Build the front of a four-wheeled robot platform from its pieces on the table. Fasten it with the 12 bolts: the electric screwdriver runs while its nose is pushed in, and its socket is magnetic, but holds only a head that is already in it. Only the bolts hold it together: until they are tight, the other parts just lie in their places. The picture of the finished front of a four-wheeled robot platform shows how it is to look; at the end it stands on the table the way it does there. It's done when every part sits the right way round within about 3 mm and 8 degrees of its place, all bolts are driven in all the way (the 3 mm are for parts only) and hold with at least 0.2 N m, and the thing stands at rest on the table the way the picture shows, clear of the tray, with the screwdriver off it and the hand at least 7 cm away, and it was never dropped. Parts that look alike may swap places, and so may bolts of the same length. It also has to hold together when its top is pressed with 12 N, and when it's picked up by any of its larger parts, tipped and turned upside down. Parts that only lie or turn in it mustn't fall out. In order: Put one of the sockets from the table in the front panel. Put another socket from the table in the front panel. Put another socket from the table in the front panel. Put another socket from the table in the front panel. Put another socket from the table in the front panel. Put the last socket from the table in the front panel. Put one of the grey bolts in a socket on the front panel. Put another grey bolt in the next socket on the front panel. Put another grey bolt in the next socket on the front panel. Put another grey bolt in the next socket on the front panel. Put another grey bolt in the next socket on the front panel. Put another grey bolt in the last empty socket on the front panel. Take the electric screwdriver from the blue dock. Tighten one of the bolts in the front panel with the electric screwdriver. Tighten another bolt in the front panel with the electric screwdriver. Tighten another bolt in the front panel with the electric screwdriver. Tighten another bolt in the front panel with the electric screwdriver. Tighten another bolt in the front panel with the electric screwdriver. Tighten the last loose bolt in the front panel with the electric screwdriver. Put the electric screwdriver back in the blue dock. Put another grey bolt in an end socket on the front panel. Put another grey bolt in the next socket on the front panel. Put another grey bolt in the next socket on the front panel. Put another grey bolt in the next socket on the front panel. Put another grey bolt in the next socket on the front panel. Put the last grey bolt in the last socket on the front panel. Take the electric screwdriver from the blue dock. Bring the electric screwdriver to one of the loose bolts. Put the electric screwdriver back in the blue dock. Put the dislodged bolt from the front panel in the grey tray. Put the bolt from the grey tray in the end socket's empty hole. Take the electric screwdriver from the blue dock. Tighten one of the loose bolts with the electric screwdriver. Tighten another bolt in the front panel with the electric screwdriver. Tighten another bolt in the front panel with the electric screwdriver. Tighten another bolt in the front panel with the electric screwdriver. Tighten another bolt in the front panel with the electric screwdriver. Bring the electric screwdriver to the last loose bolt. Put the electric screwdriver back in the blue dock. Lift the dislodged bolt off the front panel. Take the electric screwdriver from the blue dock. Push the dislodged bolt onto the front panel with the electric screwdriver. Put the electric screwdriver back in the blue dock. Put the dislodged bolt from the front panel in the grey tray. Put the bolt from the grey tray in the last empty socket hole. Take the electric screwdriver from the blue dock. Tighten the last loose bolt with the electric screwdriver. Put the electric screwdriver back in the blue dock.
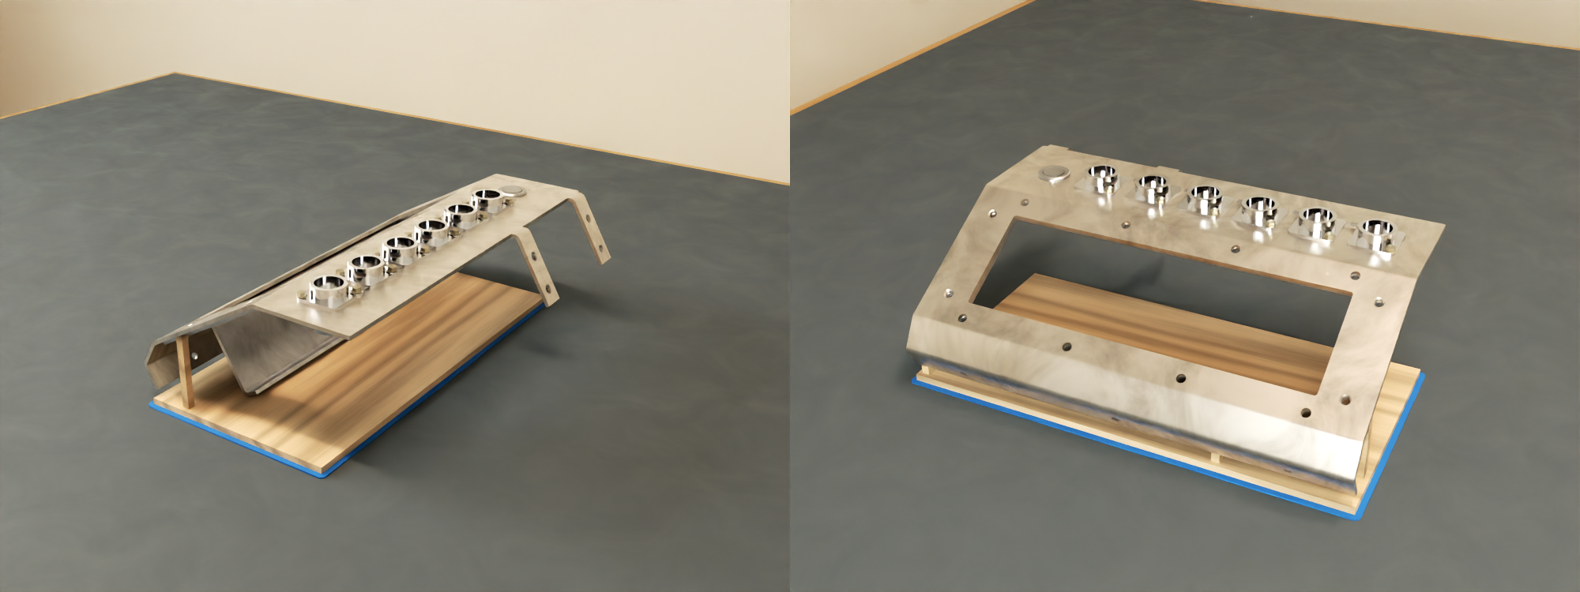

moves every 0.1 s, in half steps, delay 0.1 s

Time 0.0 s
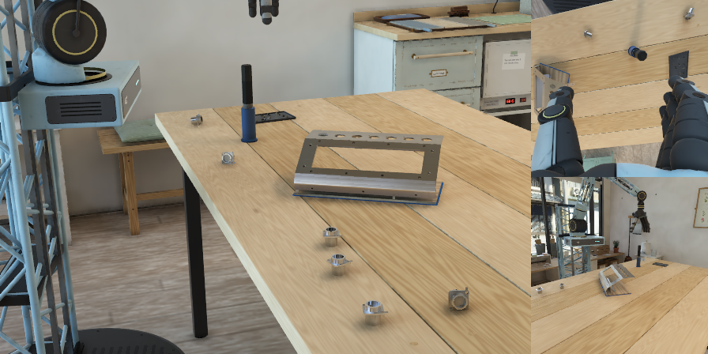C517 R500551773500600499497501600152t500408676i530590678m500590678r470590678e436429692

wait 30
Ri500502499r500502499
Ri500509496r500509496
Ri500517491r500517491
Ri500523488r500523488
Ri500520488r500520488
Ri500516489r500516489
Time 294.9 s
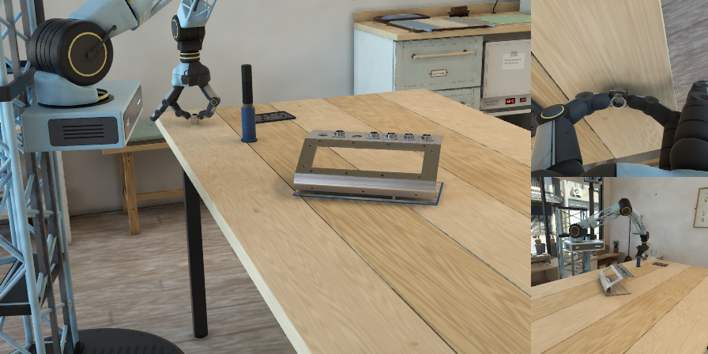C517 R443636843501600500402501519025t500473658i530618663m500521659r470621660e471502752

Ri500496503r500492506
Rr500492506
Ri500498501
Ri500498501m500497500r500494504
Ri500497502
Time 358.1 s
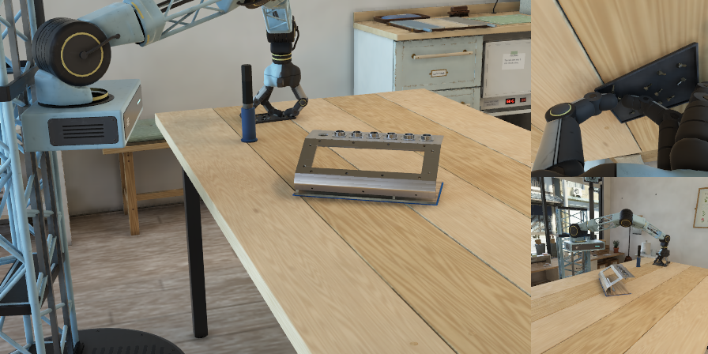C517 R513640854501599512401499517006t500485658i530624658m500513660r470622659e493526740

Ri500501499
Ri500501499
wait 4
Ri500499500m500499500r500501499
Rt500504500m500495500
Rt500505500
Ri500501499m500495499
Rt500501500m500499499
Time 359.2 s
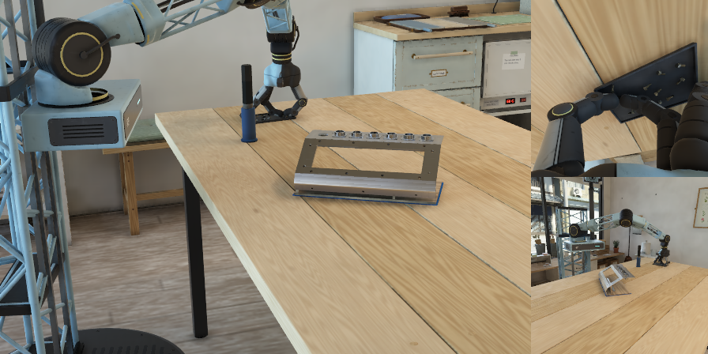C517 R513639854500599512401498517000t500487658i530623659m500510661r470623659e493526740

Rt500500499i500501500m500497498r500500499
Ri500498501r500499501
Ri500497503r500498502
Ri500493505m500498499
Ri500493506r500499501
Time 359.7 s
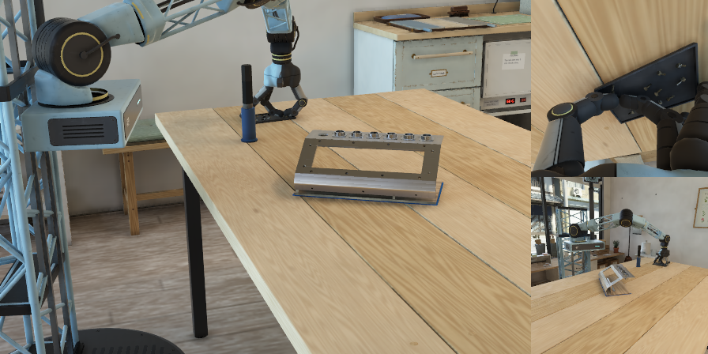C517 R513640854501599512401499517000t500487658i530624657m500510660r470620661e493526740

Rt500501499
Ri500493506
hold
hold
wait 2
R503498500498504499500
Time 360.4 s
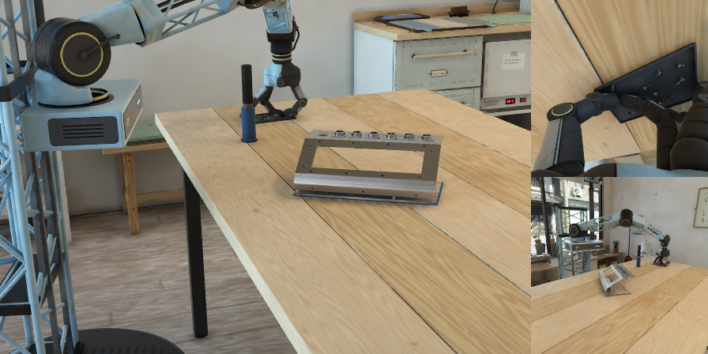C517 R512640854500599512401498517000t500487658i530623659m500510660r470619662e493526740

R500492500496510499500
R500486503490528502500
R501484506485550508500i500495504
R502488507480566515500i500497502
R502492510479572519500
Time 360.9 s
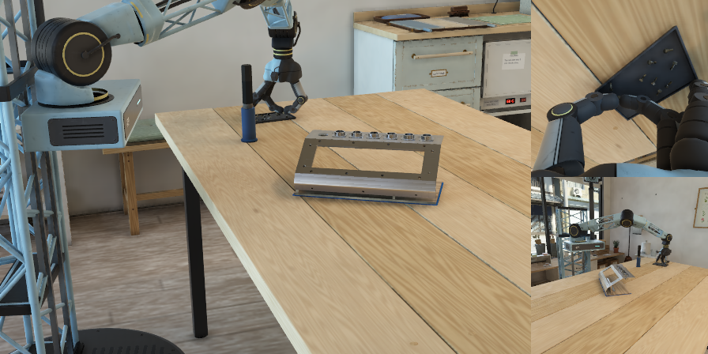C517 R513637854497600504410496543000t500487658i530616664m500510660r470619662e490527745

R504494514482572524500i500498501
R504498514487570525500
R505502512489562522500e491562524
R505504512493550518500
R505510509498532512500m500499500
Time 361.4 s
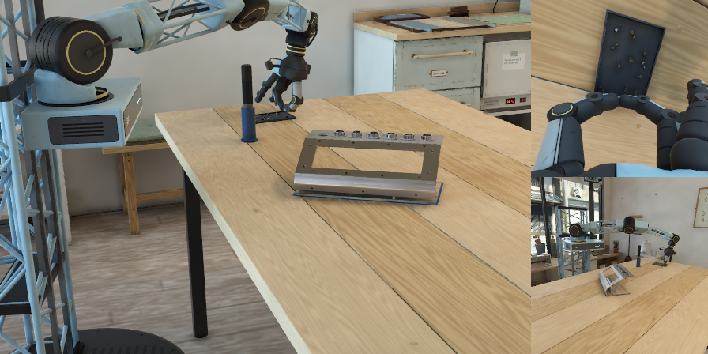C517 R513636858476597498455491589000t500487658i530614665m500510660r470619662e484541755

R502512507501512506500
R500508503
hold
Rm500498499
hold
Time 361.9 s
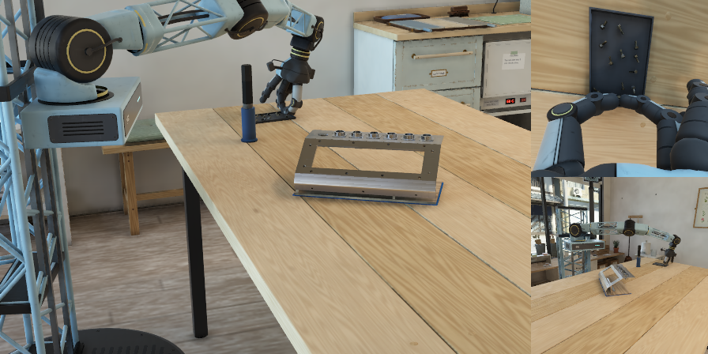C517 R513638859472596500464490593000t500487658i530614665m500510660r470619662e483547757

R500500500
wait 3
Rt500502499r500499500
R503502500i500499501r500499501
R503504500i500498501r500499501
R503504500i500498502r500496503
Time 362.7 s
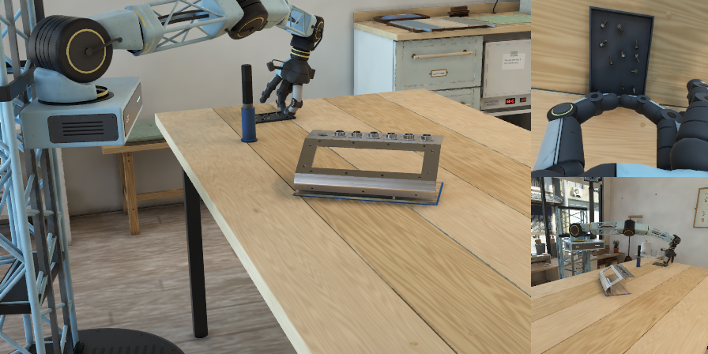C517 R514638859472596500464490593000t500487658i530614666m500510660r470618663e483547757

R503502500i500498501r500498501
R504500501
R506500502i500499501r500498501
Rr500495503
R503500503i500499501
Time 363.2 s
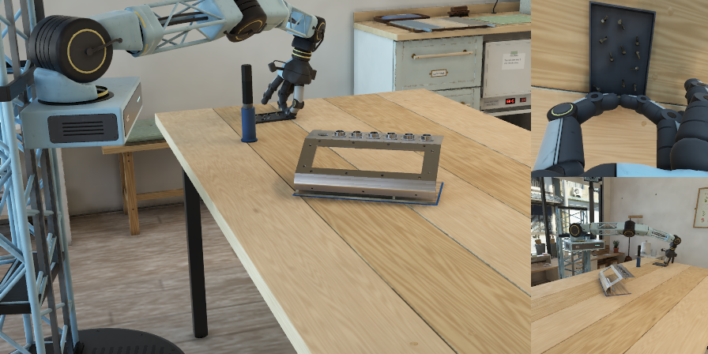C517 R515639859472596500464490593000t500487658i530611667m500510660r470615664e482549759

R503496503
hold
R502496501
hold
R503498503
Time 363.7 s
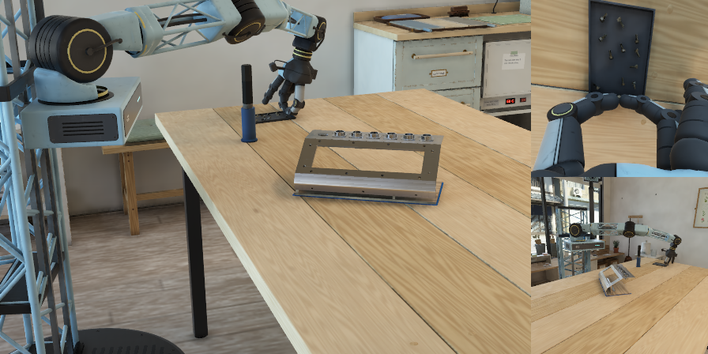C517 R515639860472596500464490593000t500487658i530610668m500510660r470611667e481550760

R505496504
hold
hold
R502500501
Rm500497499
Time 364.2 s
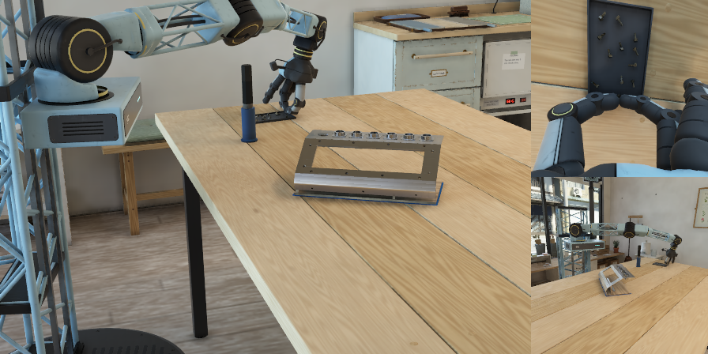C517 R516638861472596500464490593000t500487657i530610668m500509660r470611667e480551761

R500498500
hold
R500496497
R498494499
R498488499
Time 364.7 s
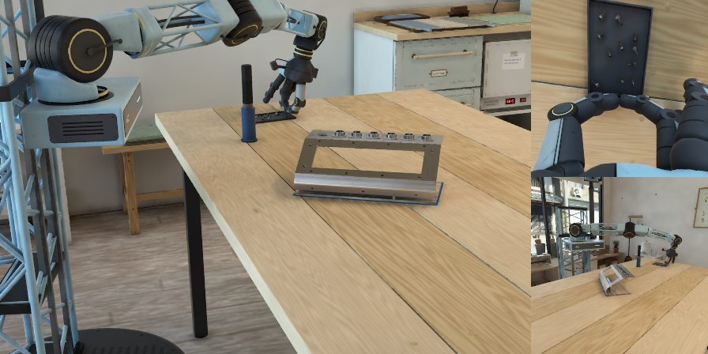C517 R516638861472596500464490593000t500488657i530610668m500509660r470611667e479552761

R496484499
R490484494
R483486489
R483490489
R488494493
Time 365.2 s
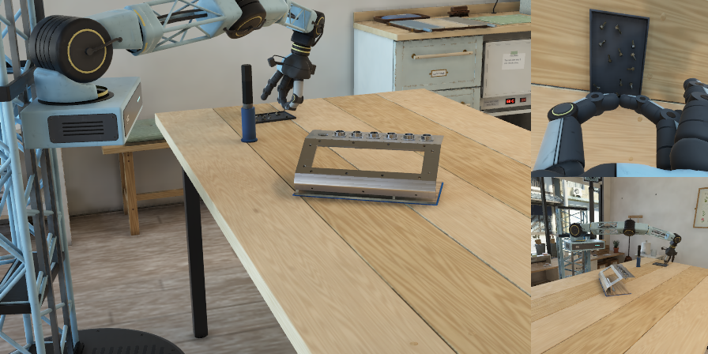C517 R514635859473596500464490593000t500488657i530610668m500509660r470611667e482545758

R491498495
hold
hold
hold
hold
